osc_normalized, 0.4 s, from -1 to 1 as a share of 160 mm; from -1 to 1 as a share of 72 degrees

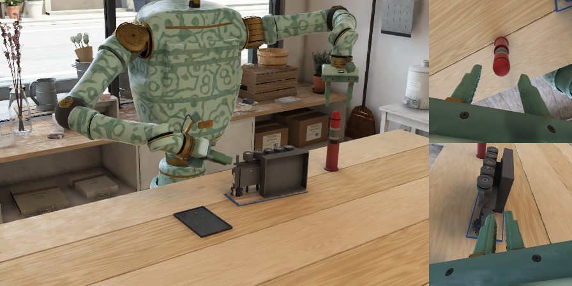R 481 -146 135, 15 89 -43, 92 3 39, 14. L 450 314 230, 0 1 -100, -65 -76 -1, 56. Base. Camera 1655 -979 680, -78 53 -32, 56 83 1

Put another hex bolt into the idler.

[0.017, -0.121, -0.098, -0.217, -0.323, 0.229, 0.75, 0.000, 0.000, 0.000, 0.000, 0.000, 0.000, -0.01, 0.000, 0.000, 0.000]
